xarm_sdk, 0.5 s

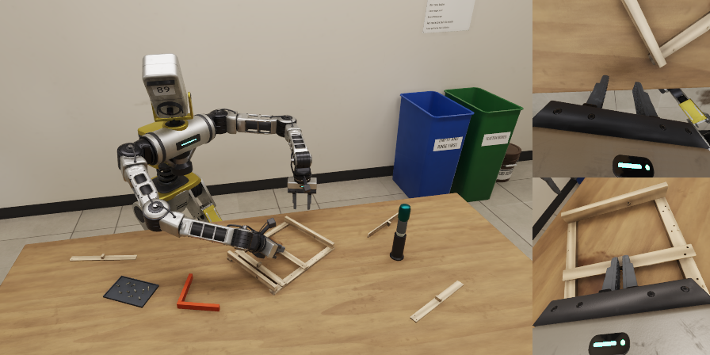R 593 -24 33, 9 77 -63, 99 -11 1, 7. L 517 209 57, 0 0 -100, -82 -57 0, 43. Base. Camera 1277 -830 931, -58 64 -50, 75 66 -4
right.set_servo_cartesian([593.3, -24.4, 33.4, 179.2, -50.7, 84.5])
right.set_gripper_position(53)
left.set_servo_cartesian([516.7, 209.1, 57.0, 179.9, 0.1, -55.5])
left.set_gripper_position(335)
base.move(0.0, 0.0, 0.0)

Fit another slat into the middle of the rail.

right.set_servo_cartesian([593.0, -24.1, 29.7, 179.2, -50.7, 84.5])
right.set_gripper_position(0)
base.move(0.1, 0.0, 0.0)
